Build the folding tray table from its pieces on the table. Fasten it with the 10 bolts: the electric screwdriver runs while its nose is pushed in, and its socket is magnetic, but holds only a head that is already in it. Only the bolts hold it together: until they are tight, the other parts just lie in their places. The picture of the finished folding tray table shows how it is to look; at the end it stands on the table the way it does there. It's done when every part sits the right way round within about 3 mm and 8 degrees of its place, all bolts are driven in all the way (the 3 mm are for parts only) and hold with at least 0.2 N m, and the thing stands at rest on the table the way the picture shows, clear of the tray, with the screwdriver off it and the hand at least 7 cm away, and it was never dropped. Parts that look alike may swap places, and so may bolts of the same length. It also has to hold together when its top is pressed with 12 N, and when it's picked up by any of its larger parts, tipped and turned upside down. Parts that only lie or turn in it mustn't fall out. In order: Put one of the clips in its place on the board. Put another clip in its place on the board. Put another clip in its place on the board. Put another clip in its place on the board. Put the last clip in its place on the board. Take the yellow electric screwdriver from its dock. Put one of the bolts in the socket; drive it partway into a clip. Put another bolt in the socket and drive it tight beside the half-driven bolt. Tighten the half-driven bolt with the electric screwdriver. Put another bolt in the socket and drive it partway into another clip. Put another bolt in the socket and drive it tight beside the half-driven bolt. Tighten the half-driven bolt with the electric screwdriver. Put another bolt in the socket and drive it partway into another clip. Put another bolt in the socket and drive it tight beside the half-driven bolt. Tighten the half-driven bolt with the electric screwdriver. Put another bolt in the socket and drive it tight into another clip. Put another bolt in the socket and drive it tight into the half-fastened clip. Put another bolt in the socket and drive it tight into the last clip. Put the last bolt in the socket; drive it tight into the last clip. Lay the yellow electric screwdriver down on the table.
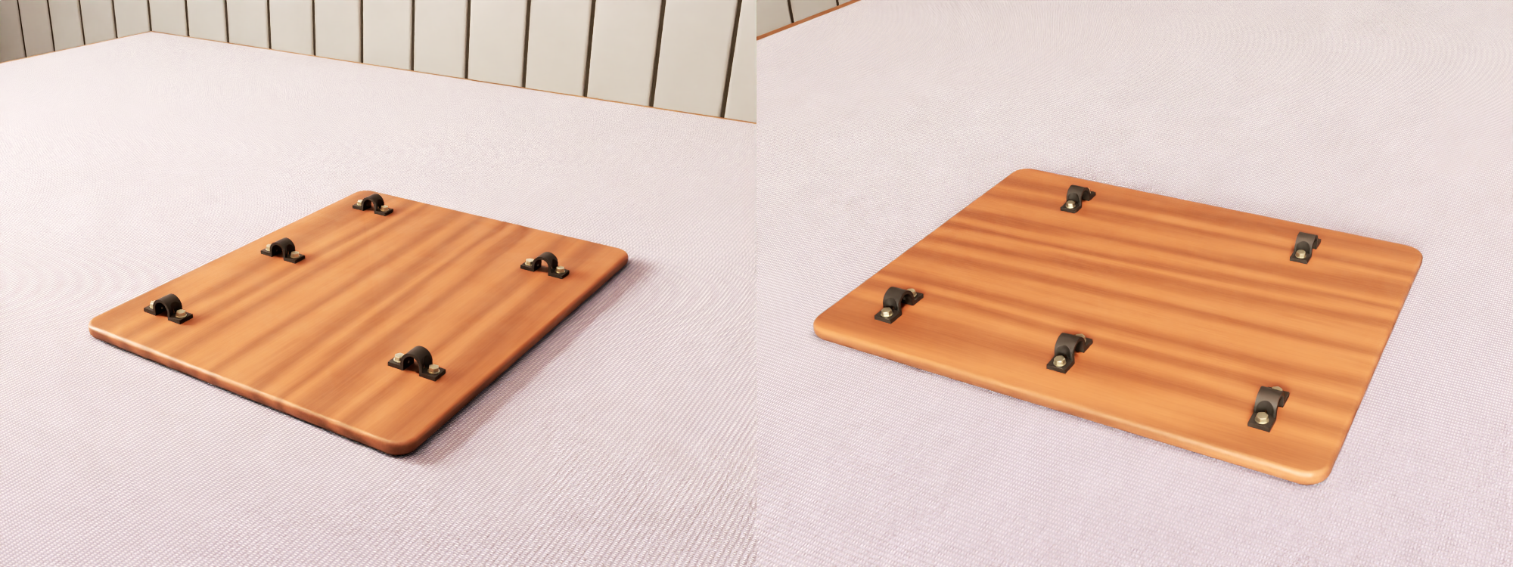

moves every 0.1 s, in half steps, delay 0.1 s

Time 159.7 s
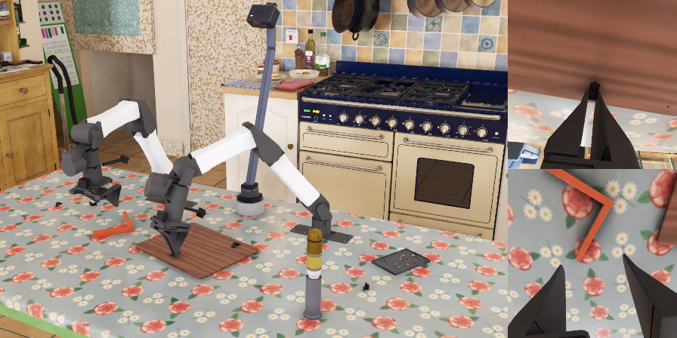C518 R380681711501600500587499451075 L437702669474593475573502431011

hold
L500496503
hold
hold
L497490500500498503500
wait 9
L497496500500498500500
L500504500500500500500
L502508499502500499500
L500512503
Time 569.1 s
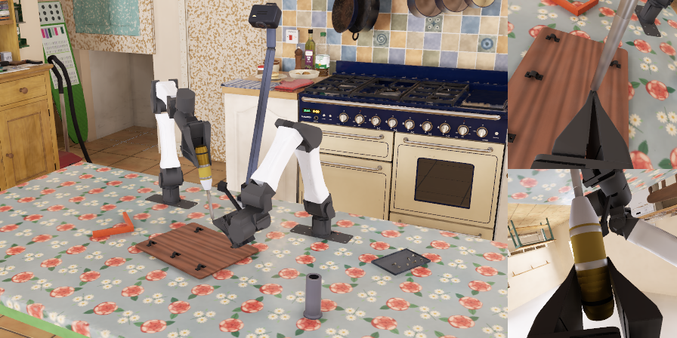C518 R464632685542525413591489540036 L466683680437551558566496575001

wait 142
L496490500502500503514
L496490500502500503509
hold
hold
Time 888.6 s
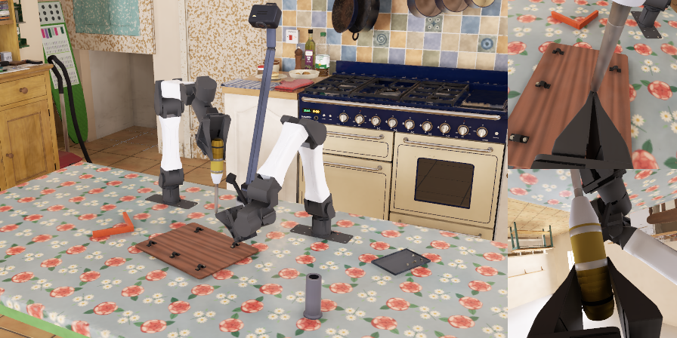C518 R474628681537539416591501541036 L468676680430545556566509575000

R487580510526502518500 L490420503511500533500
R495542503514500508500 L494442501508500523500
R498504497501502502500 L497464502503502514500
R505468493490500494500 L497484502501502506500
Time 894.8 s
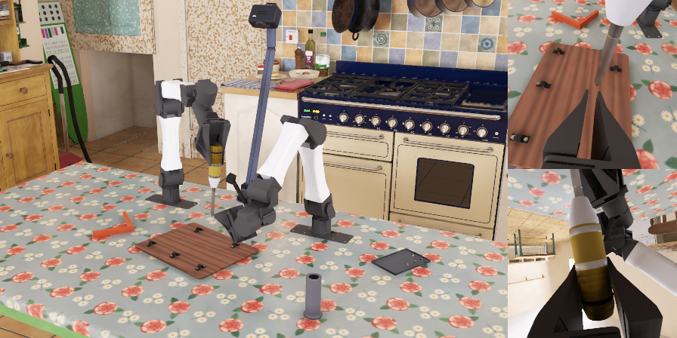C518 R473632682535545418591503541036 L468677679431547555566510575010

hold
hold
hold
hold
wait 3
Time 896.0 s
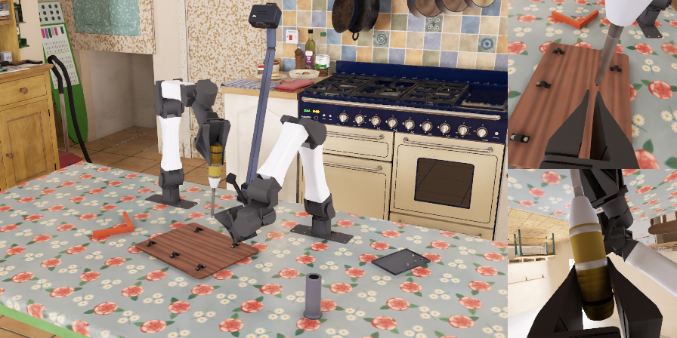C518 R473632682535545418591503541036 L468677679431547555566510575010

hold
hold
hold
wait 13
R507458487486500492500 L502500499
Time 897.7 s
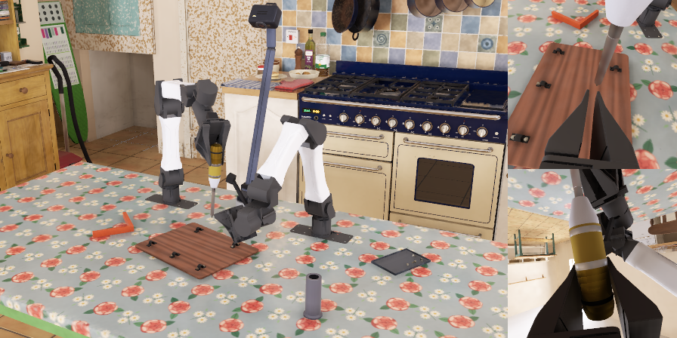C518 R473632682535545418591503541036 L468677679431547555566510575010

R507448487483500491500 L506510494503500501500
R506438485482500489500 L511516491500502500504
R501434481480502488500 L517520481493506504500
R489434476478504485500 L515516482479516512500
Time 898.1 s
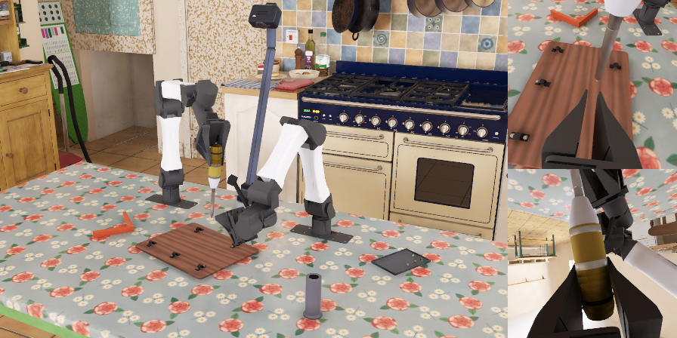C518 R473632682535546418591503541036 L470679678431547555567511574014

R470438467474510482500 L507514492464530518500
R449446458471514482500 L503514501454540524504
R432462456470518483500 L503518501449544527500
R424466458470520483500 L501520502449548529504
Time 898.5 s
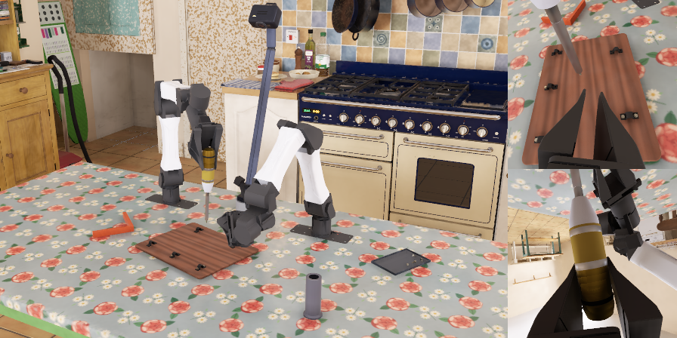C518 R466635677531543415594501535036 L471681677435551556576538553018

R421464462468518484500 L500522500451550528500
R423460465468516484500 L501526497451550528504
R429458471466516485500 L500526496451550528500
R442458475467514486500 L500526491451552528504
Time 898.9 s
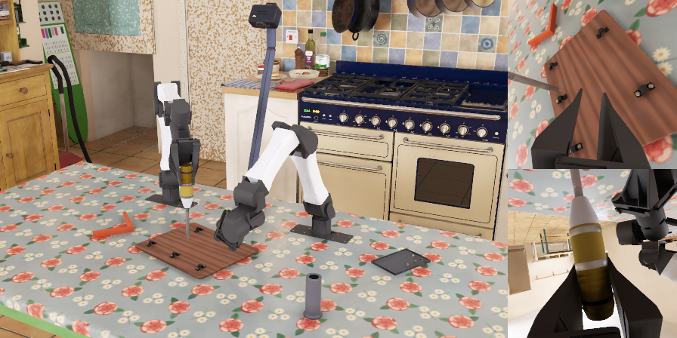C518 R449644671521540411597498523036 L471685677442558557575566509026

R464458481468508488500 L498526488452554529500
R482454485 L497524483454554528503
R495448487 L496522481456556527500
R502438487471500493500 L496516477456556527504
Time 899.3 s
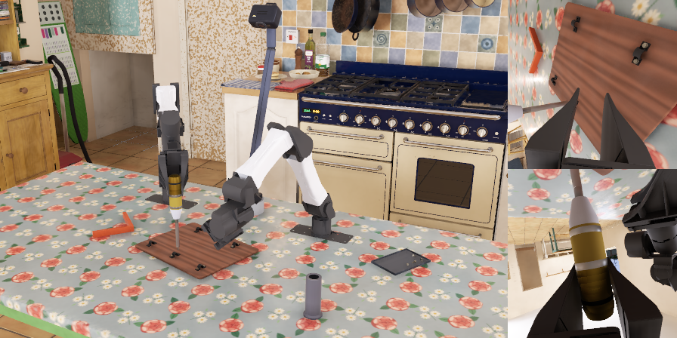C518 R442652670517539409598497517036 L471689673449565556554575461033

R504426486 L494512473458558528500
L491510473458558528504
L489510472460560527500
L487508473462560526504
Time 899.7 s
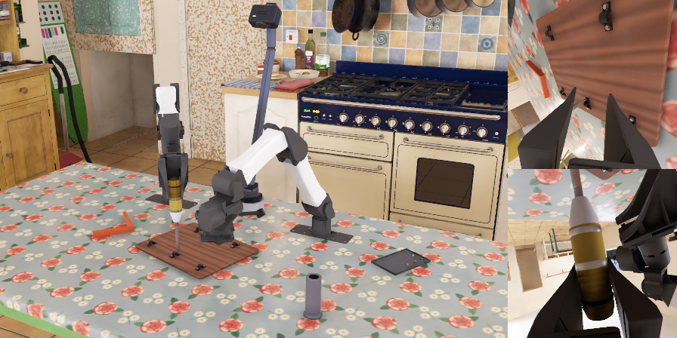C518 R442653670517539410598497517036 L469690668455572554516565426041

L482510471462562526500
L479512471462562526503
L474516471464564525500
L473518472465564524504
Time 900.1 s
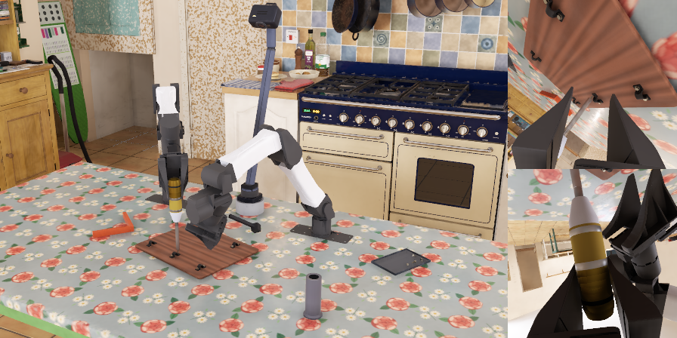C518 R442653670517539410598497517036 L465691662462577551470542414048

L471522473465564524500
L469526474465564524503
L466530473469560522500
L469538478474552519500
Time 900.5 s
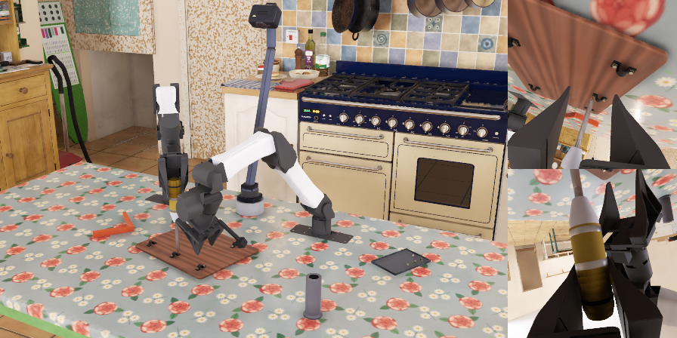C518 R442653670517539410598497517036 L459694656468583546431513429055

L482550489484536512500
L495552498490520503500
L501548502
L501536502499504498504
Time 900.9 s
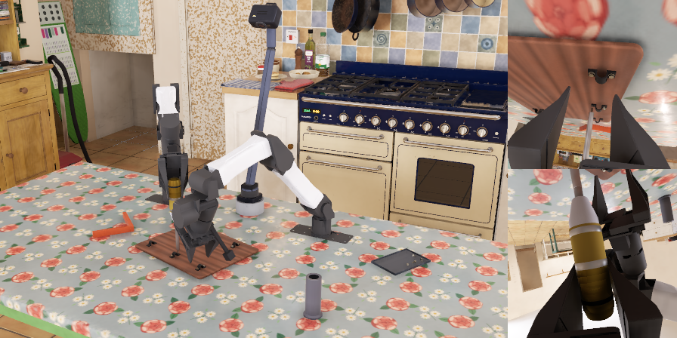C518 R442653670517539410598497517036 L456701654471585544417500444055

L501526502
L502522503501502497497
hold
hold
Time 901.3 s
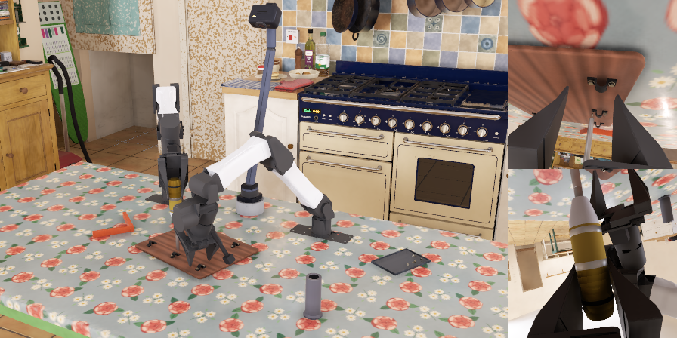C518 R442653670517539410598497517036 L456703654471585544417501444056

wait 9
L500514500501502497500
L500514500503500496500
L500516500
L499514503
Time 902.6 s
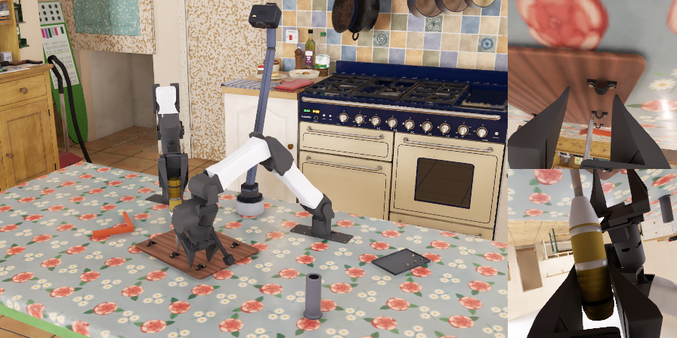C518 R442653670517539410598497517036 L457704654472585545417502444056

L499514503503500496500
L503518501
L505524502503500494500
L508532502502500492500
L511540503503500489500
L519548501504500486500
L518548504
L516548505
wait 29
R503416480
R503416477468500495500
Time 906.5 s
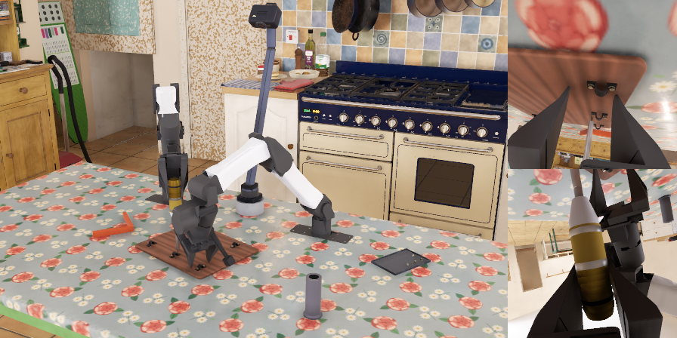C518 R442653670517539410598497517036 L457704654472585545417502444056

R504414475
hold
R503418477470500496500
hold
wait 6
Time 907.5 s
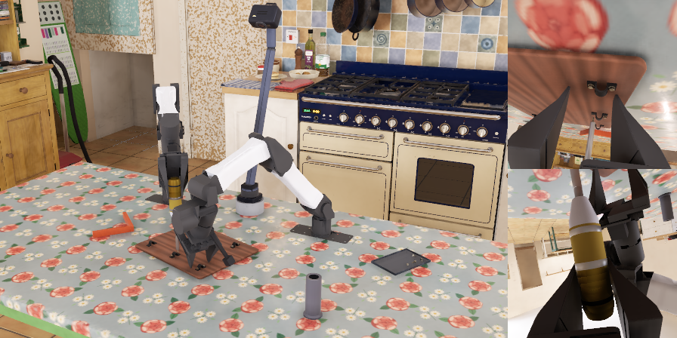C518 R442653670517538409598497518036 L457704654472585545417502444056

hold
hold
hold
hold
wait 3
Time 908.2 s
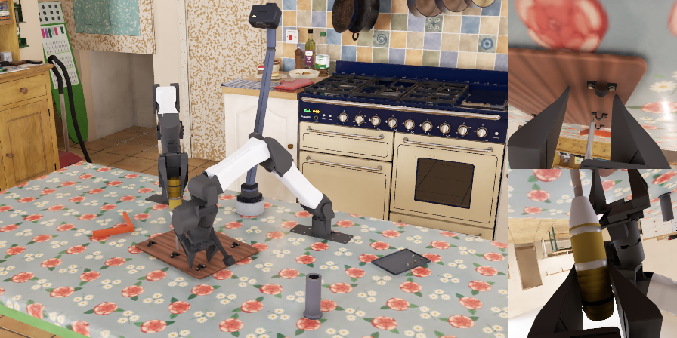C518 R442653670517538409598497518036 L457704654472585545417502444056

hold
hold
hold
hold
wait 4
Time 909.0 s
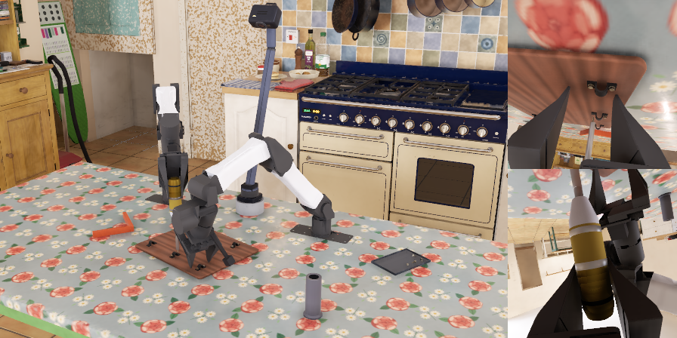C518 R443653670518538409598497518036 L457704654472585545417502444056

R502422478
R503428480473500497500
R504432482475500496500
R499438482476502495500
R503438480
R503440477
R502442476477502497500
R504444475
R501444474
R503444473477500497500
R503442473
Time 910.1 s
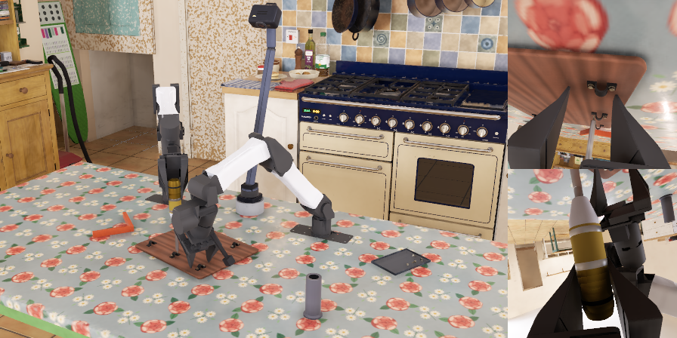C518 R442654669517539409598497517036 L457704654472585545417502444056

R506442474477500497500
R502444476
R501444474
R504448475480500497500
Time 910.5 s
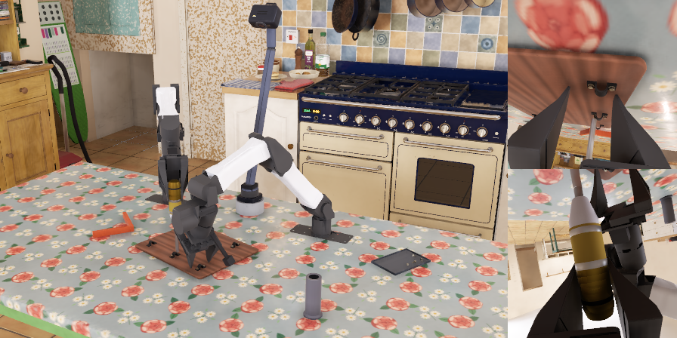C518 R442655669517539409598497517036 L457704654472585545417502444056

R504450475
hold
R502450476
hold
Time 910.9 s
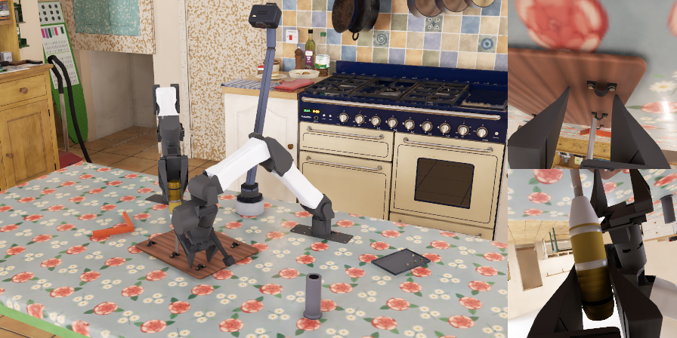C518 R442655669517539409598497517036 L457704654472585545417502444056

hold
hold
hold
hold
hold
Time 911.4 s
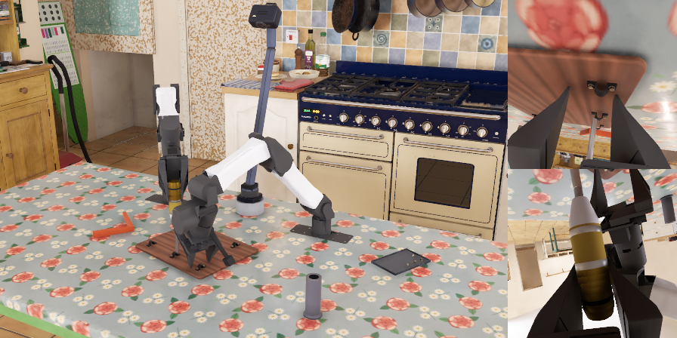C518 R442655669517539409598497517036 L457704654472585545417502444056

hold
hold
hold
hold
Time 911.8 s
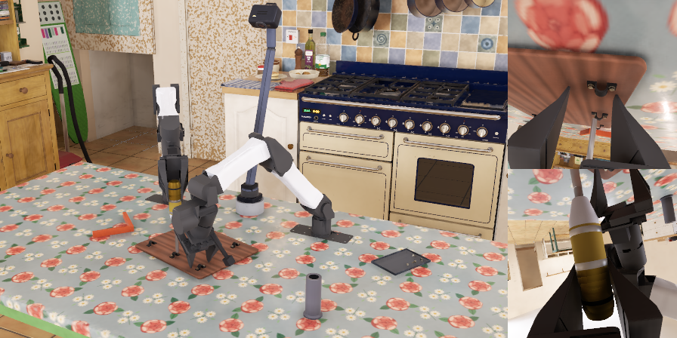C518 R442655669517539409598497517036 L457704654472585545417502444056

hold
hold
hold
hold
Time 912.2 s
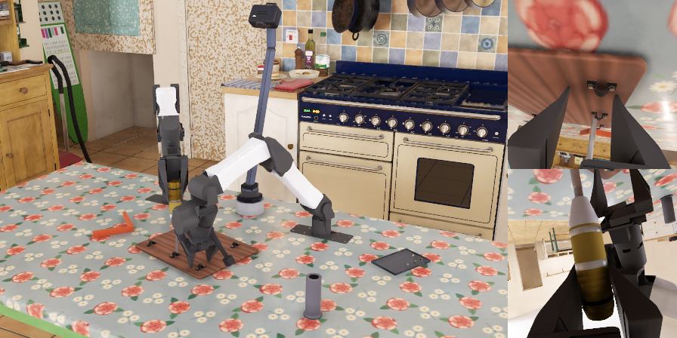C518 R442655669517539409598497517036 L457704654472585545417502444056

hold
hold
hold
R502440478477500497500
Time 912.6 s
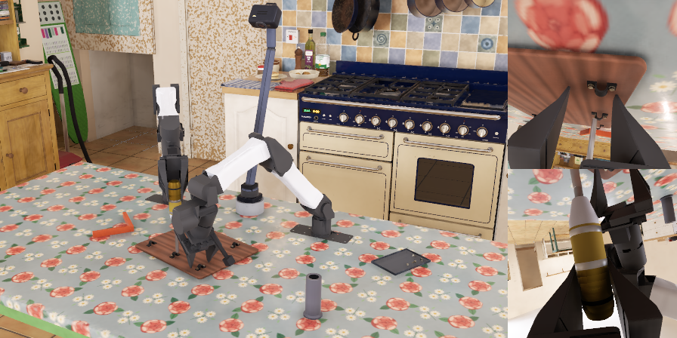C518 R442655669517539409598497517036 L457704654472585545417502444056

R500414484472502495500
R500400488467502494500
R500404491471502493500
R503410494473502492500
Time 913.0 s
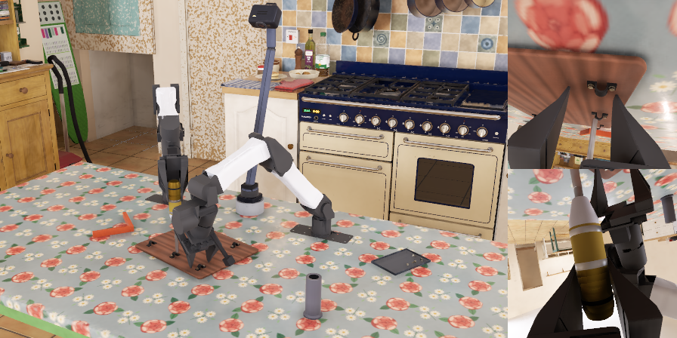C518 R442654669517538409599497517036 L457704654472585545417502444056

R500410491473502492500
hold
hold
hold
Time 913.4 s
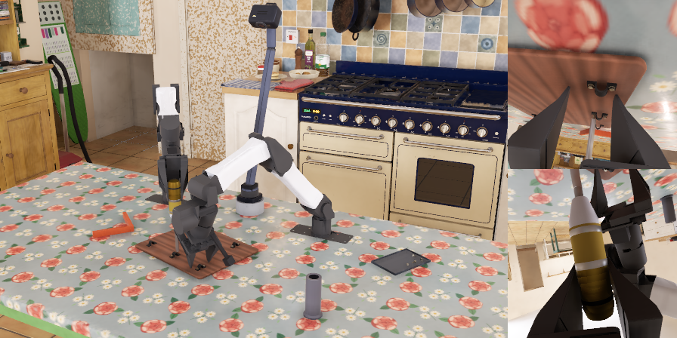C518 R442654669516539409599497517036 L457704654472585545417502444056

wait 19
R501400490468502493500
R501390490465502495500
R499398489467502494500
R499412489470502492500
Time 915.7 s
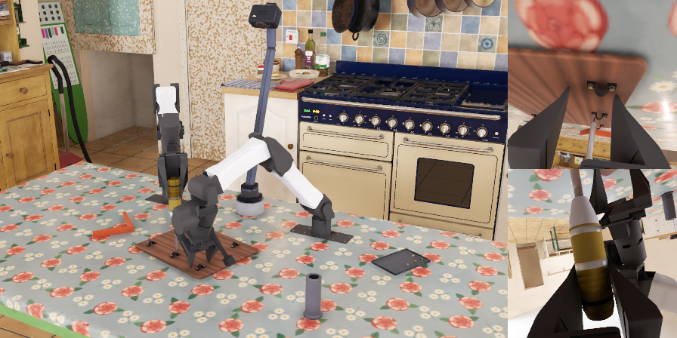C518 R442652670516537409599497516036 L457704654472585545417502444056

R501420490
hold
hold
hold
R502418487
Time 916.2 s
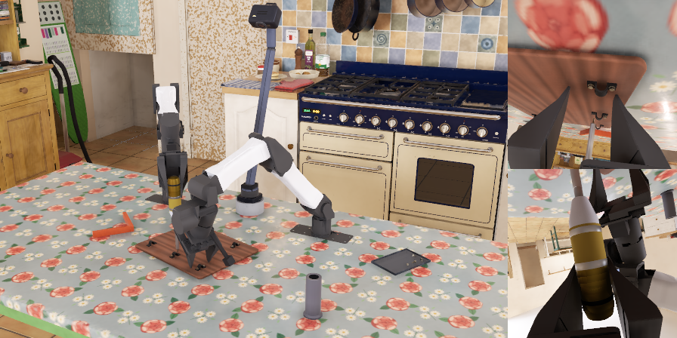C518 R442652670516537408599496516036 L457704654472585545417502444056

hold
hold
hold
hold
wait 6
